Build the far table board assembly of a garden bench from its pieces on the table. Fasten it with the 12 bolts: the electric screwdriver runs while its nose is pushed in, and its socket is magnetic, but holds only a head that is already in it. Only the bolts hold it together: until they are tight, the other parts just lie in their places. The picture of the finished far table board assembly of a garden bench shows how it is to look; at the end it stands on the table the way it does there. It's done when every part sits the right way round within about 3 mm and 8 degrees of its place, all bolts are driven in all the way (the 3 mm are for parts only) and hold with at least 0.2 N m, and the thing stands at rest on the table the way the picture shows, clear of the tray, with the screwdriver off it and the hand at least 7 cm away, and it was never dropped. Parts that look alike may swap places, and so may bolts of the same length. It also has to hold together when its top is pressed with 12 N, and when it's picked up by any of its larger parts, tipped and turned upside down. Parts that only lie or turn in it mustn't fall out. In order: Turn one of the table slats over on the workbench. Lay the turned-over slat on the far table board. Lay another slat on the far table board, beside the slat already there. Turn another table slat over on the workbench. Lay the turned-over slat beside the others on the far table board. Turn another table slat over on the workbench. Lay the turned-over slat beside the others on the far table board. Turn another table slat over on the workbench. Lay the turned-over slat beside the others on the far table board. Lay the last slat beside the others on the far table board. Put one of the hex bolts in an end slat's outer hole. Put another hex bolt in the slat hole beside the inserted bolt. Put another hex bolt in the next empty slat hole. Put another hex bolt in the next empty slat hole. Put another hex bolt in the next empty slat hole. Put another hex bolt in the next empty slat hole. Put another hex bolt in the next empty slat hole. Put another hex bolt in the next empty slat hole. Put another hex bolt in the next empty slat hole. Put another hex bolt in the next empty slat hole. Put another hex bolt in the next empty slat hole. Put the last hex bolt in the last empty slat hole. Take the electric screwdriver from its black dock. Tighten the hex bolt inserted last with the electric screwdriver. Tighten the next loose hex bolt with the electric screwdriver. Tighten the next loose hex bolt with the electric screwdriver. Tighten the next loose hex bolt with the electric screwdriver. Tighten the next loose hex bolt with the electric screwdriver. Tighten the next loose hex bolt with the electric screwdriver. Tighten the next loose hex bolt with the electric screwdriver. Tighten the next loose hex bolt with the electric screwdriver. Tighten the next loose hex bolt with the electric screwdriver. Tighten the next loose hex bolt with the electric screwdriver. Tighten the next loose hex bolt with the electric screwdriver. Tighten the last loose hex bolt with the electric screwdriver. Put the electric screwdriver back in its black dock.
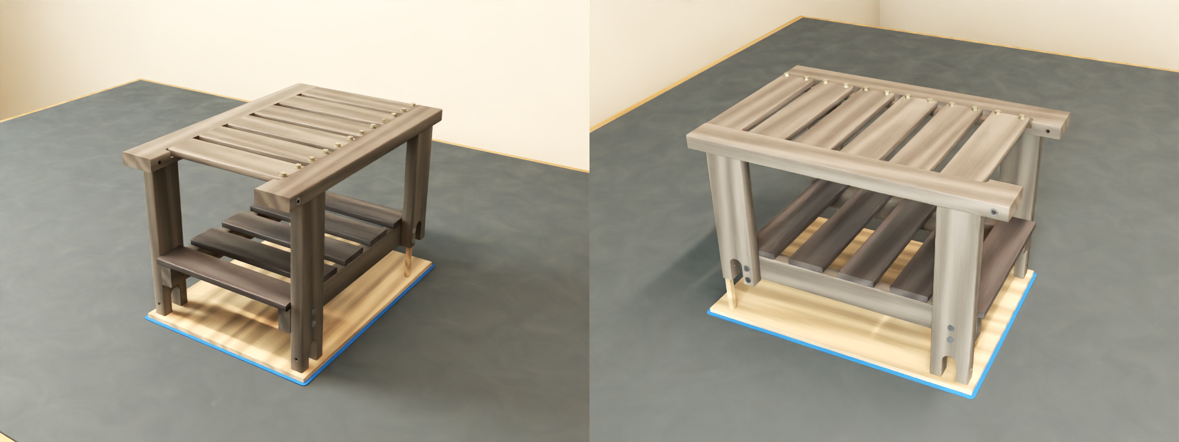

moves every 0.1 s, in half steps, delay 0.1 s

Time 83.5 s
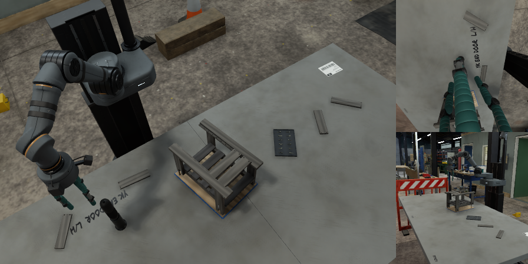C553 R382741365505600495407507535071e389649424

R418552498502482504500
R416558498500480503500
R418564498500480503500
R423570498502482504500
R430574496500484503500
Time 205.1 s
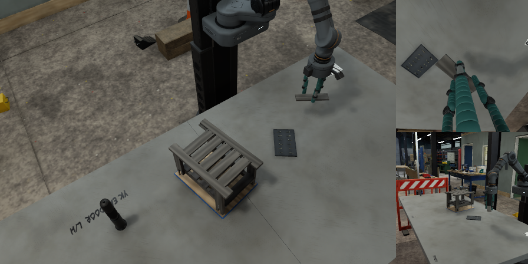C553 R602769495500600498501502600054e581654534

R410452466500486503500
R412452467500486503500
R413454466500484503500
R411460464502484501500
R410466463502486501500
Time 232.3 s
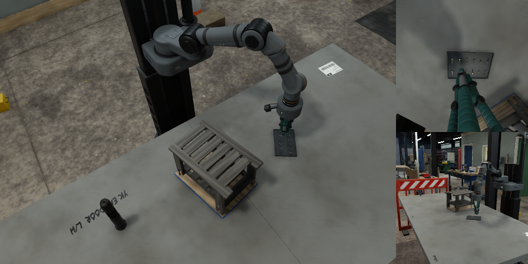C553 R575798467500600500575500434013e540681488

R505512506500428500500
R504510505500432500500
R502506504500444500500
R502506504500460500500
R503504502500478500500
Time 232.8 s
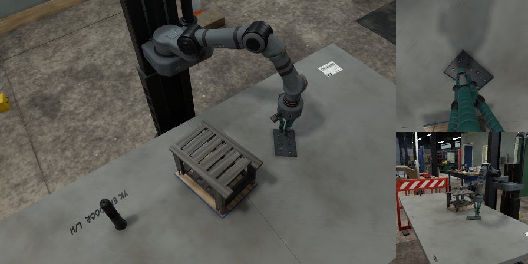C553 R576800469500600500599500489013e541684488

hold
hold
hold
hold
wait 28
R497500498500500500503
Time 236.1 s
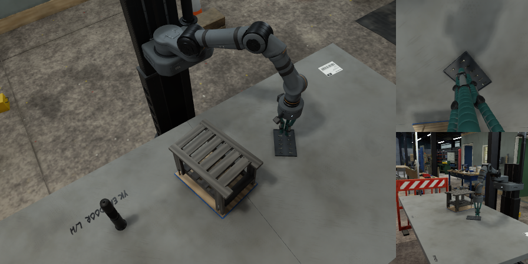C553 R577800469500600500600500495013e541684488

R487506487501500506503
R478512476500502513503
R477518474502502514495
R479522478501500511500
R485520486499500507500
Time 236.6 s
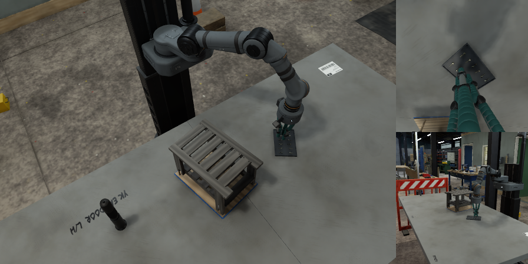C553 R572804464491600501599509494010e541690485

R495516496
R501512498
R500512500
hold
R500502500
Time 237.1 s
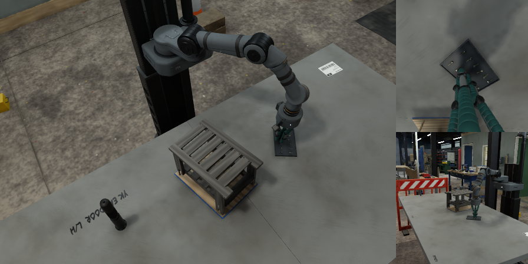C553 R571807463490599501599510494011e542693484

hold
R500502500500500500496
hold
hold
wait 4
R504498501
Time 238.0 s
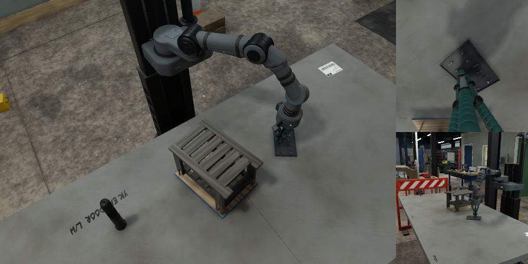C553 R571807463490599501599510494005e542693484

R508498499
R514500498
R514500498
R513500500
R508500499
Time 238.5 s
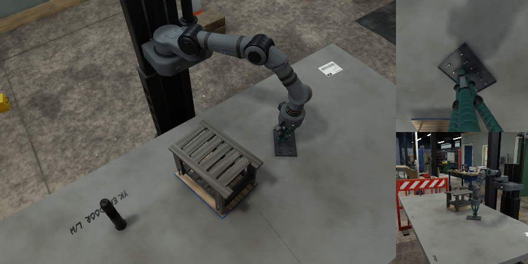C553 R574807463490599501599510494005e543695485

R506502499
R501500498500500500507
R500500500
hold
hold
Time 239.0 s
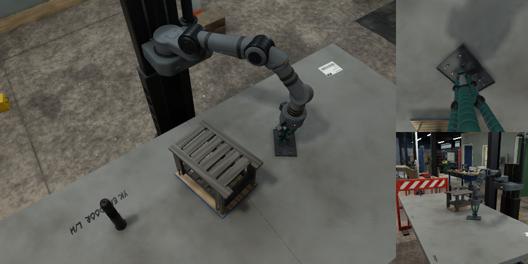C553 R575807463490599501599510494013e543696485

hold
R500498500
R502494501
R510482510499500494500
R518470519500500490500
R524468524500500487500
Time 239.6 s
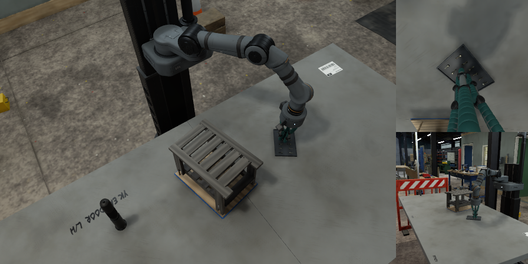C553 R576805465492600501600508494013e543691486

R525476527498500486500
R518488519500500490500
hold
hold
R498500499
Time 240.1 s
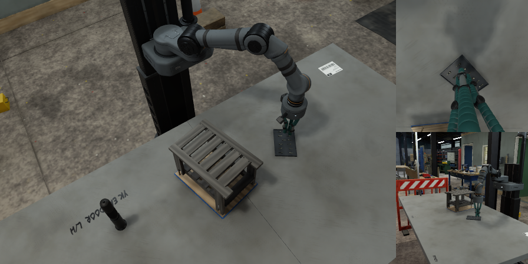C553 R581800469500600500600500494013e542686488

hold
hold
hold
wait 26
R494502495500500500505
R482508484
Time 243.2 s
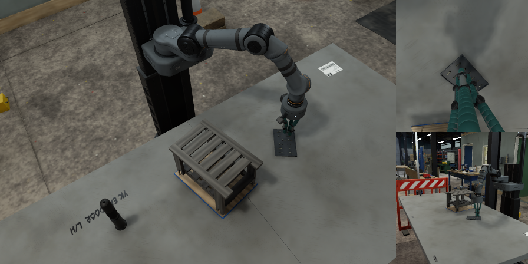C553 R580800469500600500600500494013e542686488

R473514476500498500500
R470520474500498500496
R477522480
R487520487
R495516496
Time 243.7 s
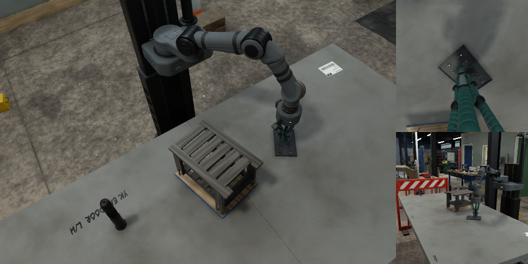C553 R574805463500600501600500495015e539688483

R500510500
R499508502
R497506500
R494504501
R496502499
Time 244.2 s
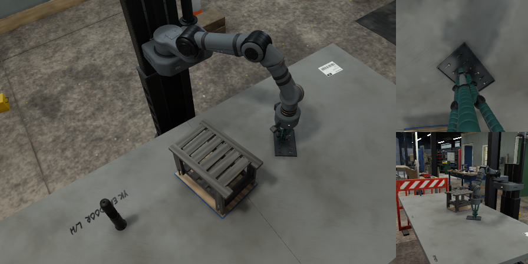C553 R573807463500600500600500495015e539689483

R497502500
hold
R497502500500500500493
hold
R500502500
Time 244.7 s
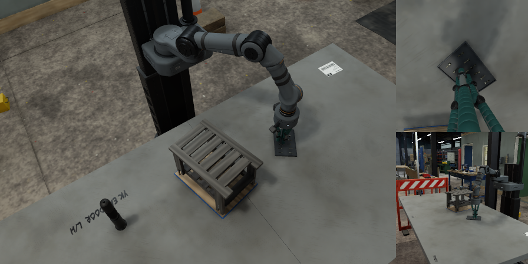C553 R573808463500600500600500495010e539689482

hold
hold
hold
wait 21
R498494499500502500500
R495476494501510496500
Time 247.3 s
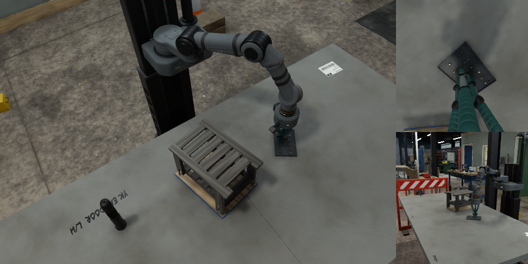C553 R573808463500600500600500495009e539689482

R488454483503522490500
R478432470508540483500e452430473
R468420460514554478500
R466418456518560476500
R463420453522564474500
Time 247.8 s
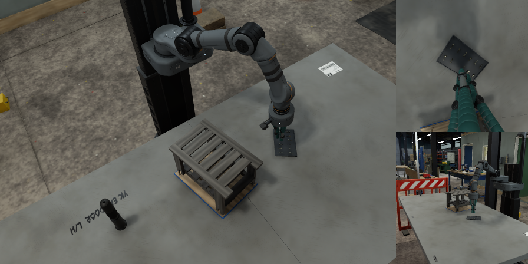C553 R568792456515599504592488462009e525672475

R463420453527564475500
R464422455528562476500
R464424455533560477500
R464430455537560478500
R464436452540558478500
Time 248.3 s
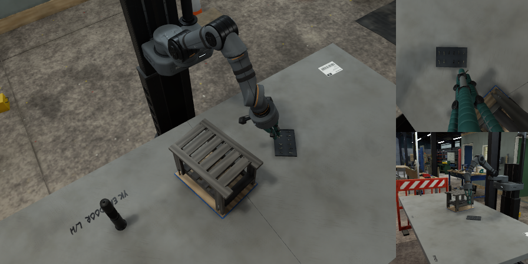C553 R558771444541590512551488415009e501660466

R464442452544556479500
R464448452546554480500
R463454453547552481500
R463462453552550482500
R463468453553546483500
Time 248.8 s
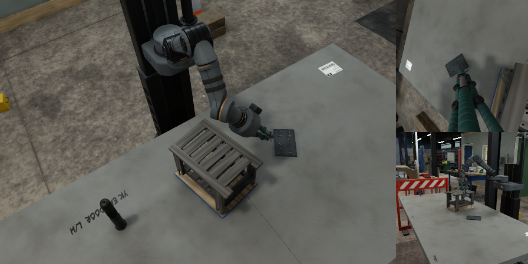C553 R548756431564575519503521402009e483662456

R462476451556544483500
R464482452558542484500
R463486453559538485500
R461486455562534485500
R463486453565532485500
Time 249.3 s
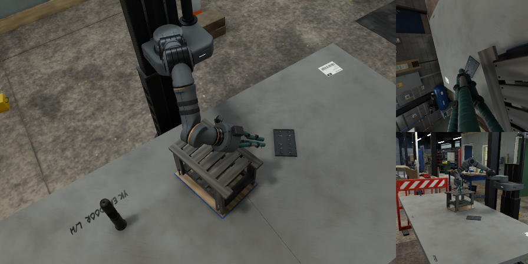C553 R538750418581553525476569432009e468676443

R463488453565530487500
R461488455564526489500
R467492462557520488500
R477508474539514492500
R490520487521508496500
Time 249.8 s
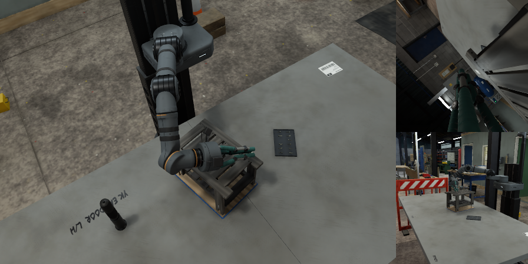C553 R528748407592528528475596486009e457696436

R499518494
R501514498
R500508500
R500506500
hold
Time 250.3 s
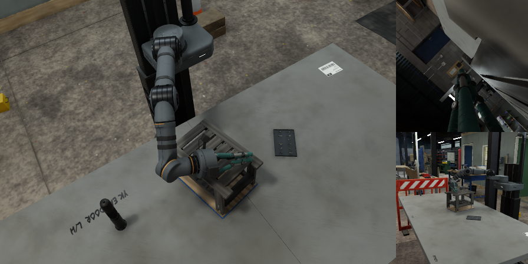C553 R527751406593526527476597492009e457701435

hold
hold
hold
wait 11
R500504500
R500508500
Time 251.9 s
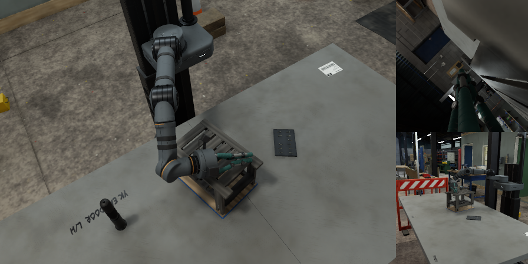C553 R527752406593526527475597492009e457701435

R500510500
R500508500
R500506500
R500506500
R500506500
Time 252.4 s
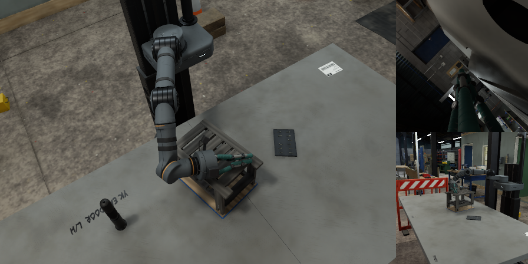C553 R527754406593526527476597492009e457703435

R500506500
R500504500
R500504500
R500506500
R500508500
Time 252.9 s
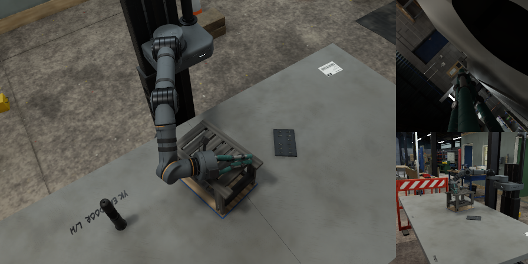C553 R527755406593526527476597492009e457704435

hold
hold
R500500500
hold
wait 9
R500500500500500500505
